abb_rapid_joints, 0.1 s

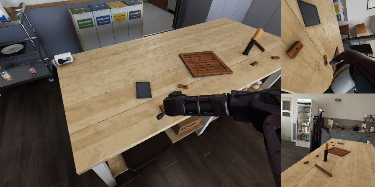R joints 87 14 -122 90 28 -69 70, 585 -39 870, 31 -49 -81, 90 44 8, 52, tips 13 -3 103, 12 86 104, 6 37 62, -9 33 55, -18 33 50. Torso joints 678. Base. Head 16 47. Camera 128 21 1399, 65 19 -73, 28 -96 0
MoveAbsJ [87.0,13.9,-122.0,90.4,28.1,-69.4,70.0], vmax, fine, tool0;
g_MoveTo 51.9;
Set_thumb [13.0,-3.2,103.4];
Set_index [12.3,86.0,104.2];
Set_middle [5.7,36.6,62.2];
Set_ring [-8.7,33.3,55.5];
Set_little [-17.7,32.6,50.0];
Set_torso [677.8];
Set_base [0.0,0.0,0.0];
Set_head [16.4,47.0];

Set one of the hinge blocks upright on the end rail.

MoveAbsJ [84.2,5.1,-122.3,83.2,28.6,-70.7,65.2], vmax, fine, tool0;
g_MoveTo 59.3;
Set_thumb [13.2,-9.3,103.7];
Set_index [13.1,89.1,104.0];
Set_middle [5.7,36.6,62.3];
Set_little [-17.5,32.6,50.1];
